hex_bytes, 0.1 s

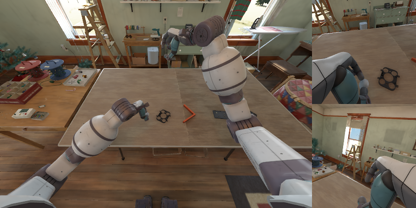R 44 262 598, -47 85 23, -24 -37 90, 28, tips 24 23 137, 25 87 136, 9 54 93. L -63 584 392, 40 92 -2, 25 -13 -96, 10, tips 24 -35 133, 26 -77 135, 9 -54 84. Base. Head 0 50. Camera 1493, 0 77 64, 100 0 0

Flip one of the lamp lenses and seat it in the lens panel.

7B97A381378A89E78ED567FD82D7FF8087E58028008008008CD87778C7C08DE7EFF03800800800800800800800800800800800800800800
